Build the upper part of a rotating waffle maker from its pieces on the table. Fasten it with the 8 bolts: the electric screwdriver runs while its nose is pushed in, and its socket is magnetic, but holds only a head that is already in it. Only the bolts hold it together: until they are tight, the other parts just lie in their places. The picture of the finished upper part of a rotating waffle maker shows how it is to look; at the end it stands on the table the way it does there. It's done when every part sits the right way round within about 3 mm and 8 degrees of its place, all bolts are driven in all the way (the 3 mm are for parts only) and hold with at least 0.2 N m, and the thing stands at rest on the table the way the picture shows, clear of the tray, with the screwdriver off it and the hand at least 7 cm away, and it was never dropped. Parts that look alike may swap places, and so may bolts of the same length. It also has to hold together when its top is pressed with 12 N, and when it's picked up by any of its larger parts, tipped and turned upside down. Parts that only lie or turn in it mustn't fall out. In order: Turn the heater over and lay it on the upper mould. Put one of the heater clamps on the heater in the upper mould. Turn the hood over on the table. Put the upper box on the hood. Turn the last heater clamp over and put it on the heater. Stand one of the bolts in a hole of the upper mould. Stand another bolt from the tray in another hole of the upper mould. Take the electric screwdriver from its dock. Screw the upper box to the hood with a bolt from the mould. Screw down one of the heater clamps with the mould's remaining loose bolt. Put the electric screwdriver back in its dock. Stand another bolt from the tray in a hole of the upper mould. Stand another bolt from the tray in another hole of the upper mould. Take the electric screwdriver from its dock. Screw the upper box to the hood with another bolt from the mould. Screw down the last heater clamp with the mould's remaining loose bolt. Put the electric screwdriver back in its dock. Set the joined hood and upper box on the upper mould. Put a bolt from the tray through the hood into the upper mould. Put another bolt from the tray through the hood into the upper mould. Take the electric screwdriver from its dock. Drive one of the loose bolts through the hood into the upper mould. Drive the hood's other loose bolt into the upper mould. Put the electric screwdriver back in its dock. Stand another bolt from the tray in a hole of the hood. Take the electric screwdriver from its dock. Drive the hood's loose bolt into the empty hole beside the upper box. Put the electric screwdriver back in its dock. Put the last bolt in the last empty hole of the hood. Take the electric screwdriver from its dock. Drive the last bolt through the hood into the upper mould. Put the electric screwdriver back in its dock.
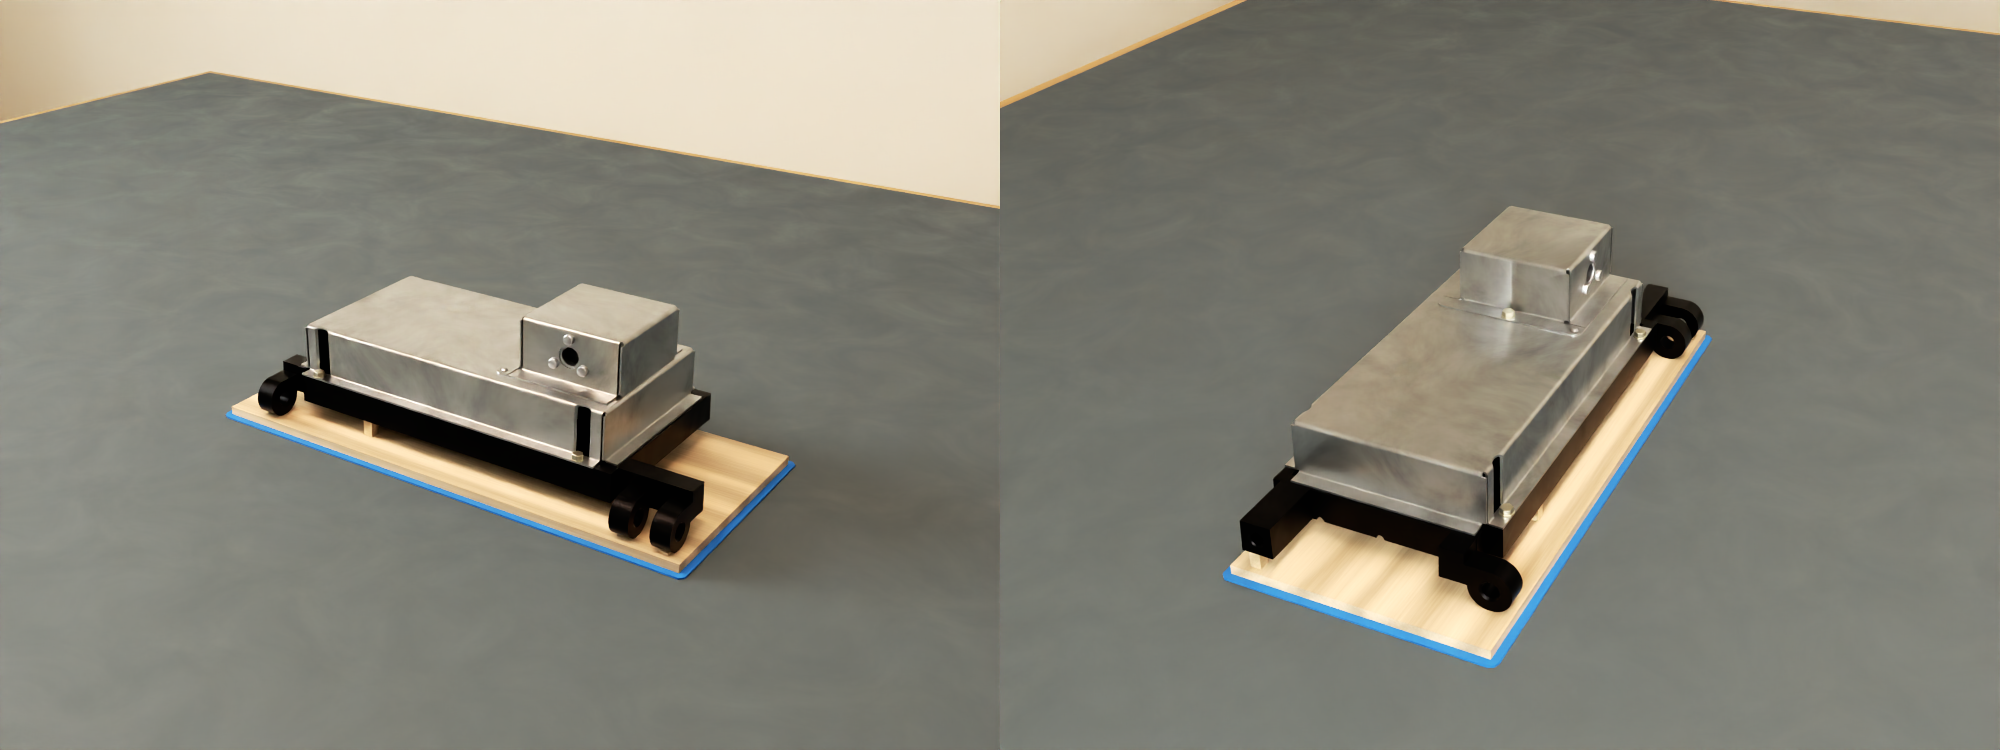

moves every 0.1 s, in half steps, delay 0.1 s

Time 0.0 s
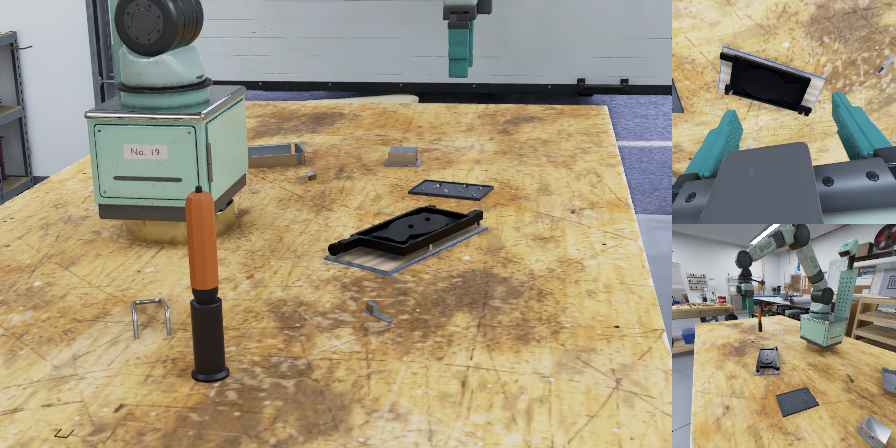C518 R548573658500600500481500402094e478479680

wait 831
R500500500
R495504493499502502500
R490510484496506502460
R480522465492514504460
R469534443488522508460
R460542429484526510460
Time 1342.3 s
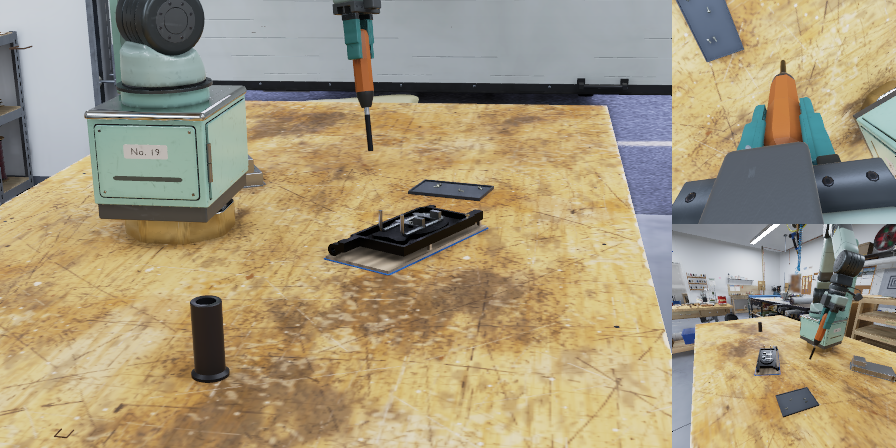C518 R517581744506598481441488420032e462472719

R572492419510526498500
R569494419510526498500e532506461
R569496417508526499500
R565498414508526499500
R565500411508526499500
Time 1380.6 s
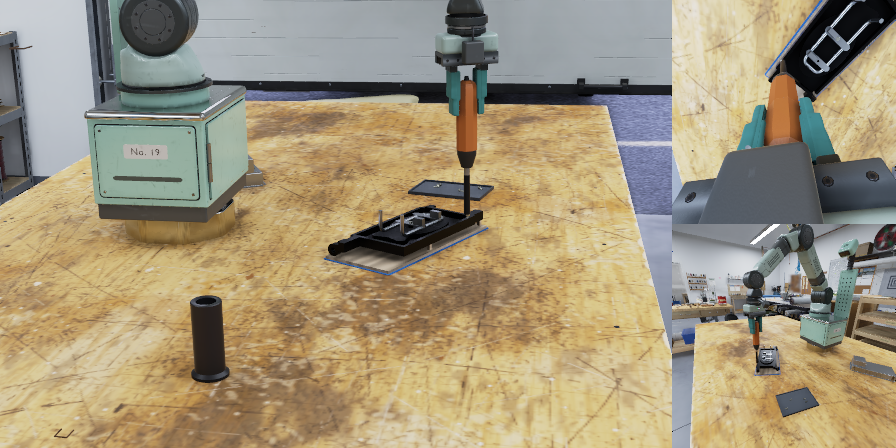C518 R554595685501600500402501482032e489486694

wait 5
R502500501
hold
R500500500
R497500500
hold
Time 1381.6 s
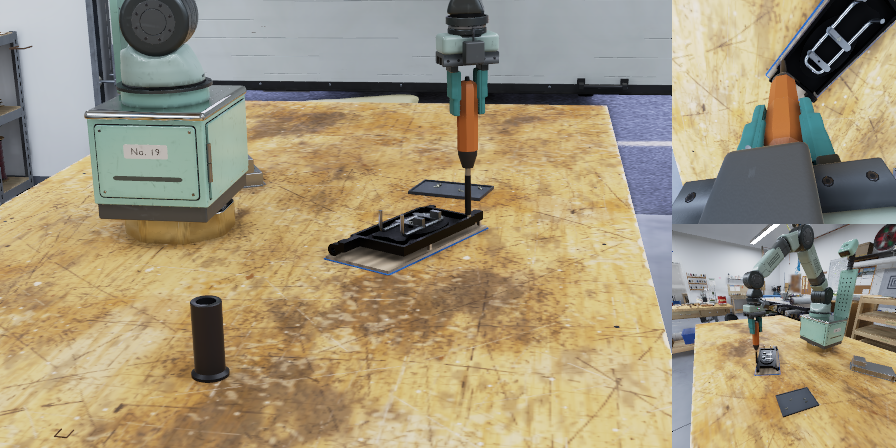C518 R554595685502600500402502482032e489486694

hold
R500502500
hold
R499498502
R497496500
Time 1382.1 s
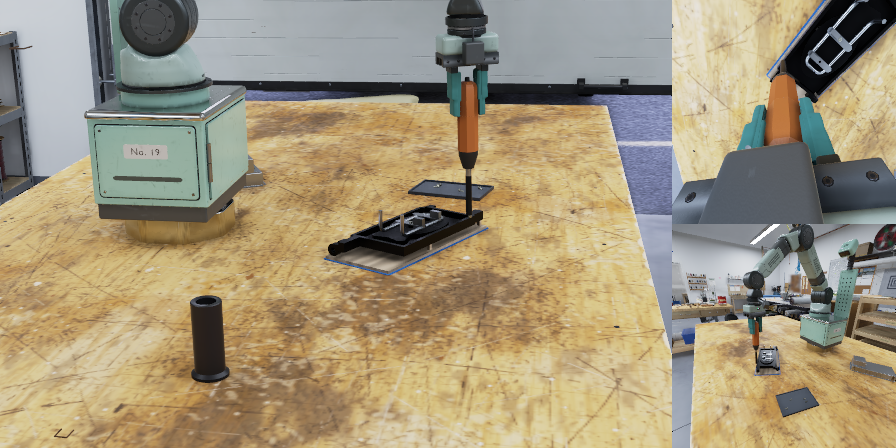C518 R554595685503600500402502482032e489486694

hold
hold
hold
hold
hold
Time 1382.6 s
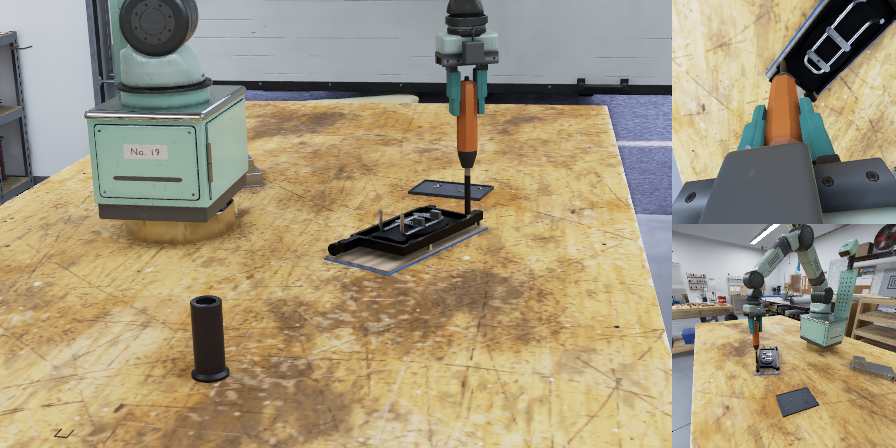C518 R554595685502600500402502482032e489486694

hold
R499500502
R500502500
hold
R498496499
R497496500
hold
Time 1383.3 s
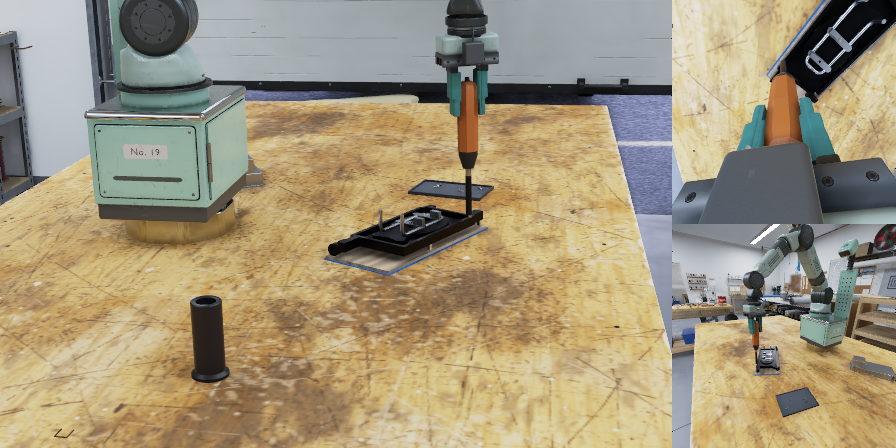C518 R554595685502600500402502482032e489486694

hold
hold
hold
hold
R500496500
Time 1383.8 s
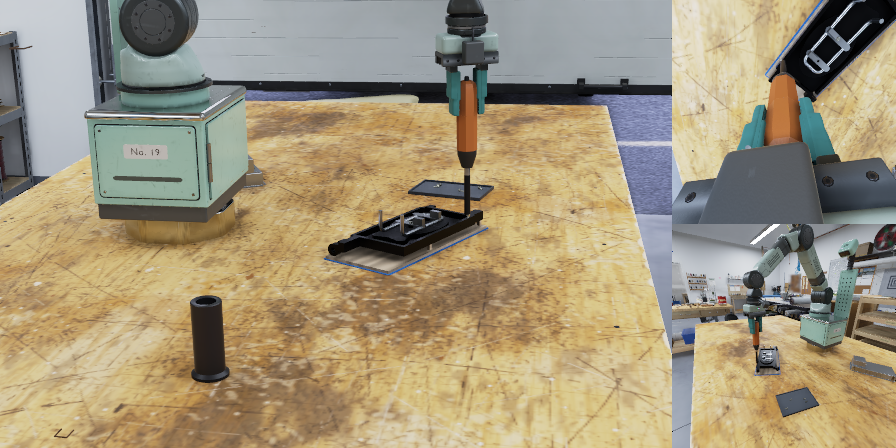C518 R554595685502600500402502482032e489486694

R500492500
R502482501
R500472500
R500466500
R500464500
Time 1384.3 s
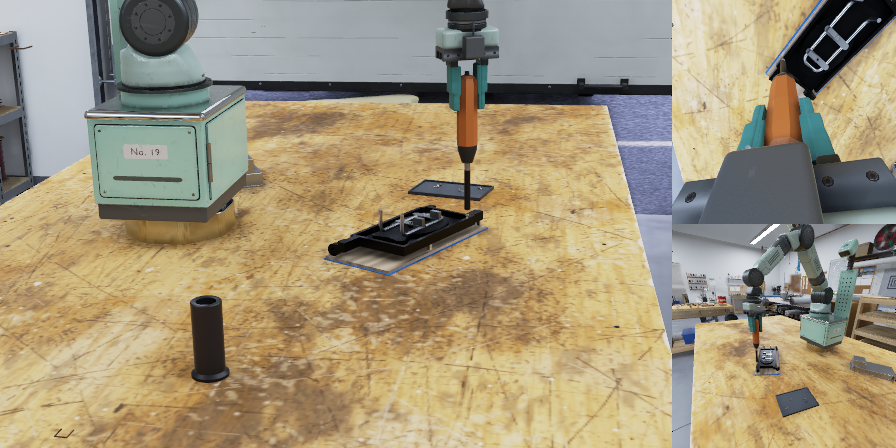C518 R554591685501600500402501482032e487484694

R502468501
R500478500
R500486500
hold
hold
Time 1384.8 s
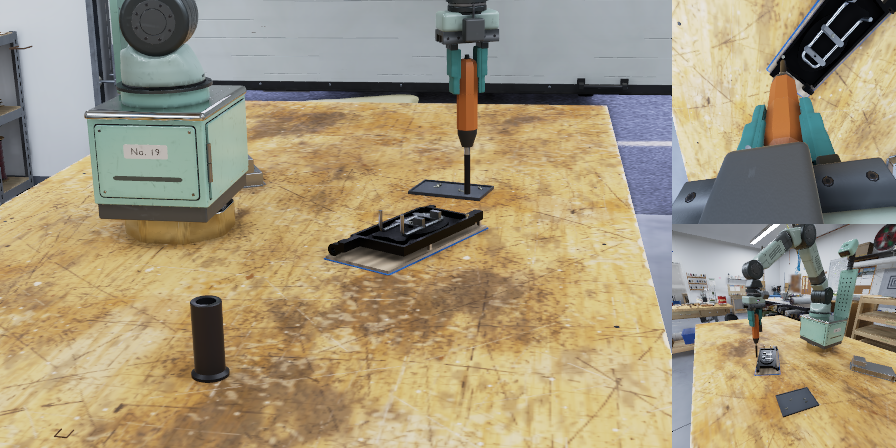C518 R554585685501600500402501482032e485483694

hold
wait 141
R500498500500502500500
R501500498500508500500
R501506498502514501500
R501514498500516503500
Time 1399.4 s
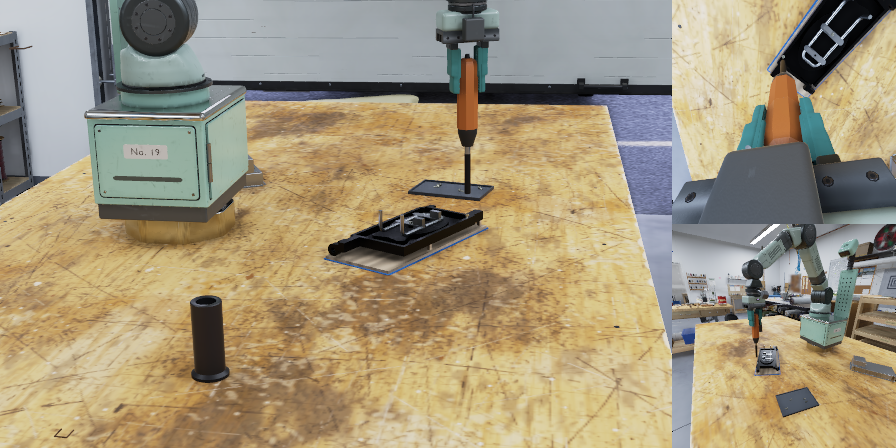C518 R554586685501600501401501487032e486483694

R500522500499514502500
R502530501500510500500
R500530500500506500500
R501522498
R500512500500502500500
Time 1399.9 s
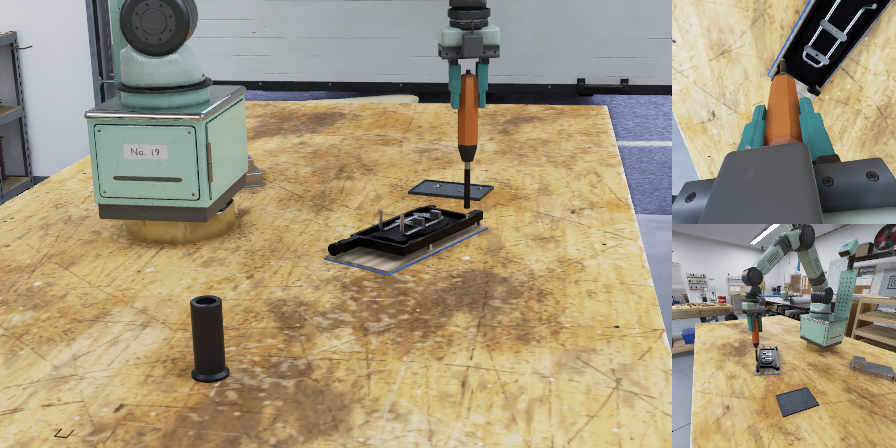C518 R554593685500600500400500496032e489486695

hold
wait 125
R499498502
R499498502498500499500
hold
hold
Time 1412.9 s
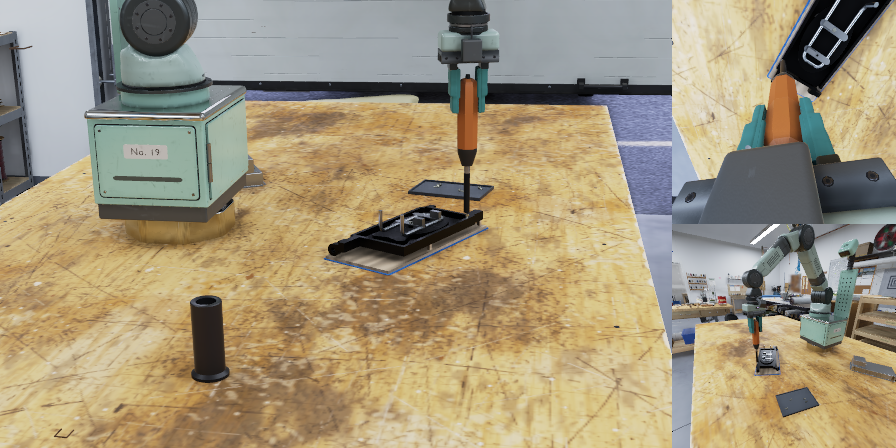C518 R554594685501600500400501496032e489486695

hold
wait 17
R500500500
hold
R500500500
R500500500
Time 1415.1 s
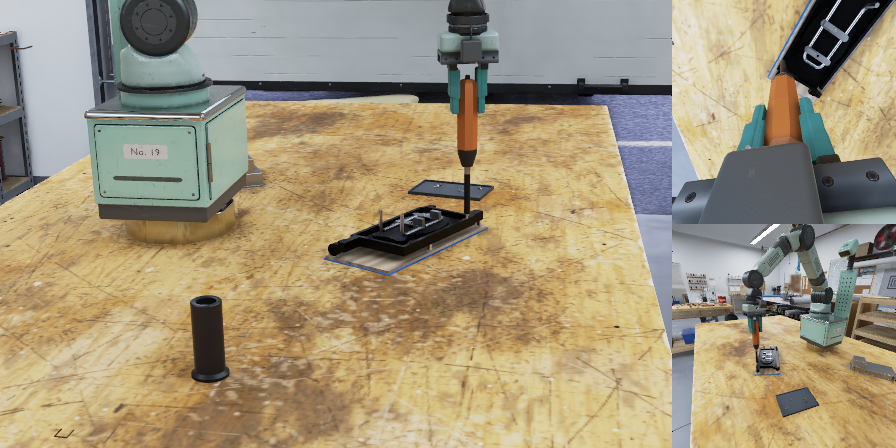C518 R554594685501600500400501496032e489487695

R498502499
hold
R500500500
R500500500
R500500500
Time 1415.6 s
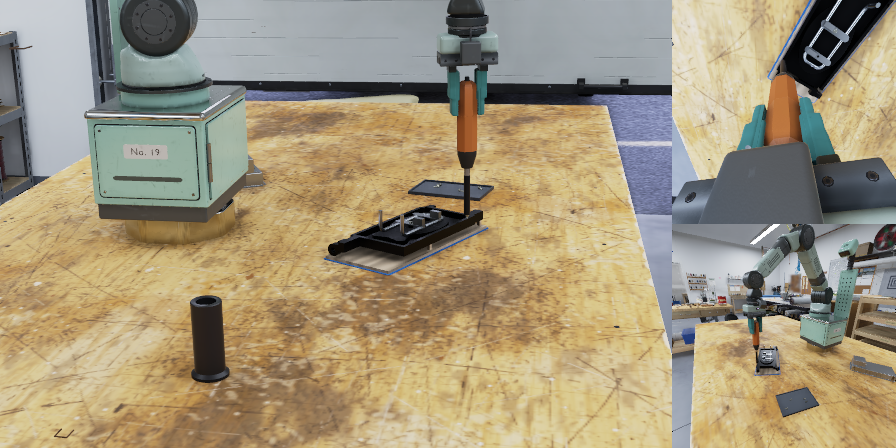C518 R554595685501600500400501496032e490487695

R500500500
hold
R500498500
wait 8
R500492500
R502486501
R502476501
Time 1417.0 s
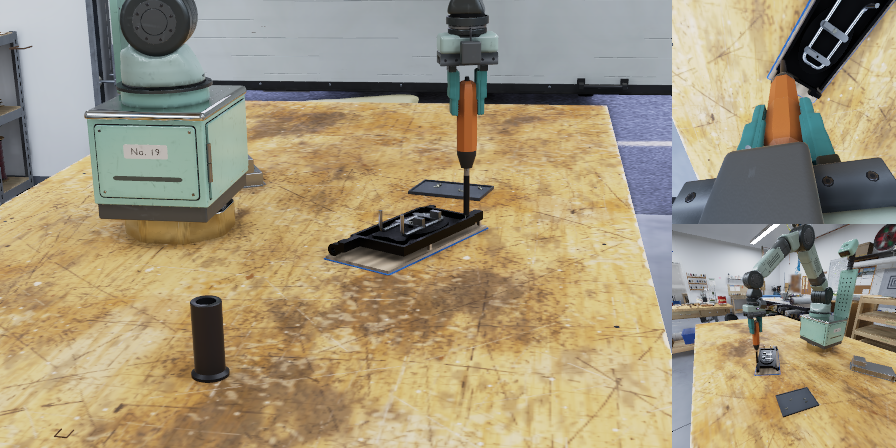C518 R554593685501600500400501496032e489486695

R500468500
R498464499
R498466499
R500472500
R502482501
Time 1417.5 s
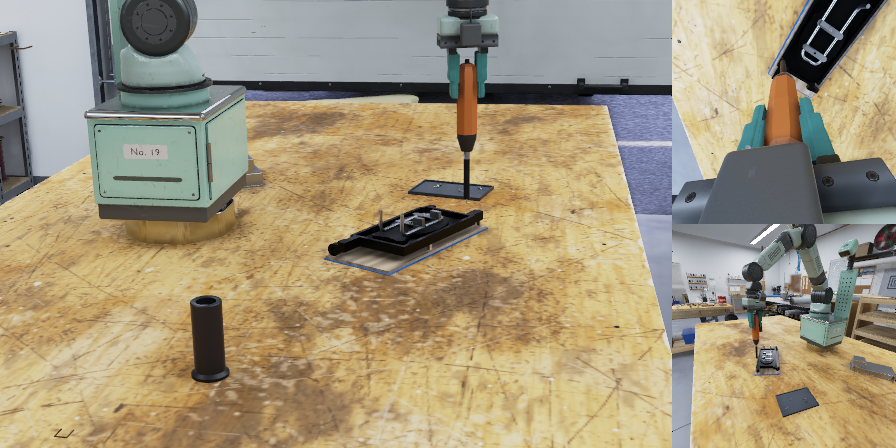C518 R554586685501600500400501496032e486483696

R502490501
hold
hold
hold
hold
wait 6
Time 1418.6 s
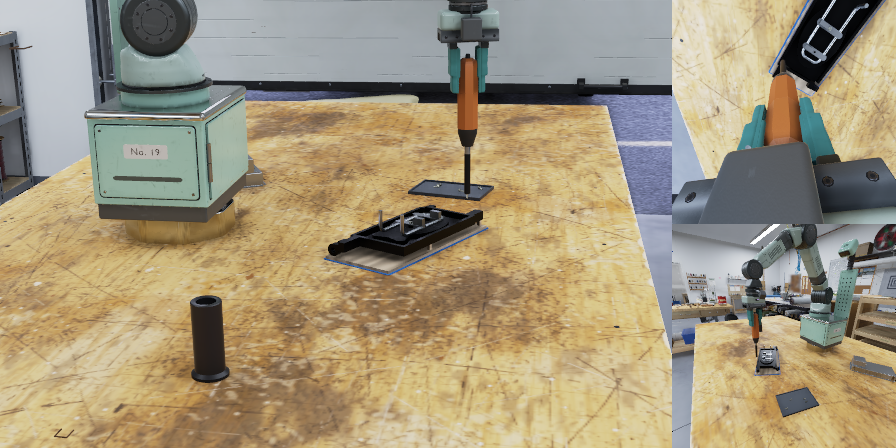C518 R554585685501600500400501496032e486483696

hold
hold
hold
hold
hold
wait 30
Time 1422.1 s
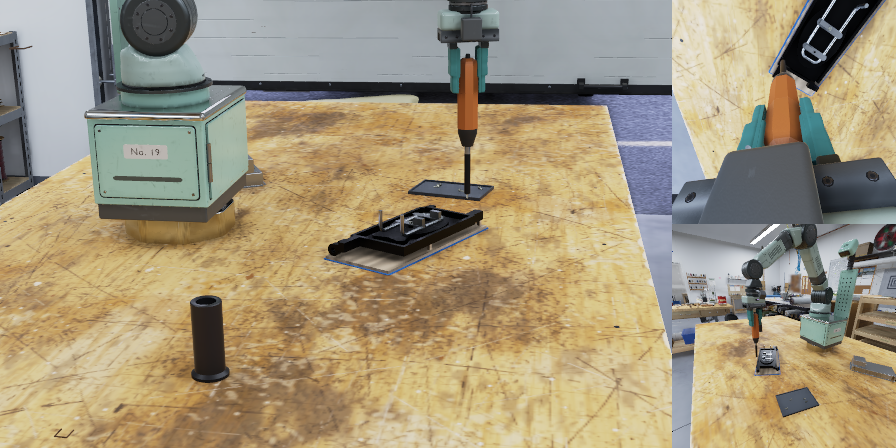C518 R554585685501600500400501496032e486483696

hold
hold
hold
hold
hold
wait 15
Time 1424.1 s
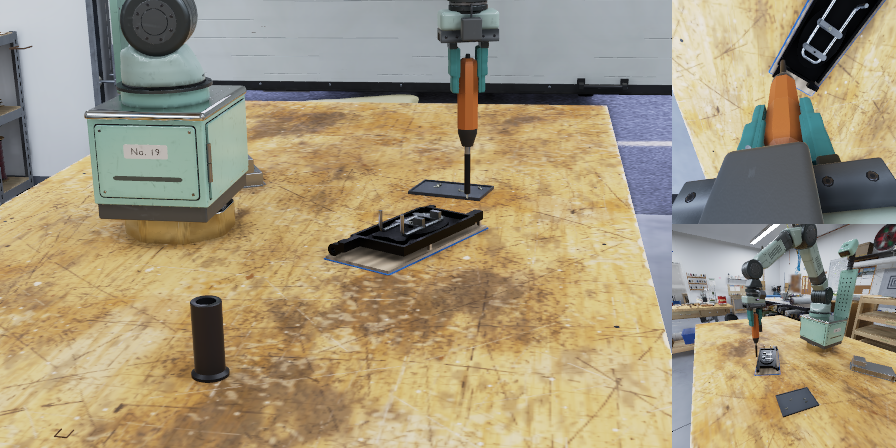C518 R554585685501600500400501496032e486483696

hold
hold
hold
hold
hold
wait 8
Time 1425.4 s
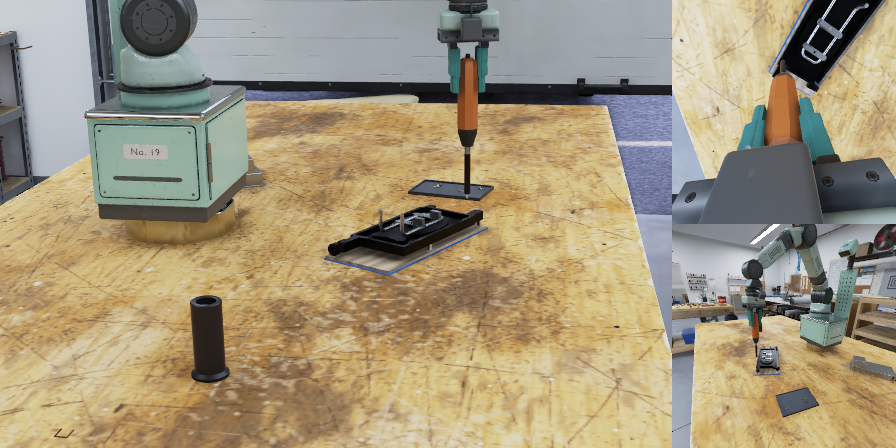C518 R554585685501600500400501496032e486483696

hold
hold
hold
hold
hold
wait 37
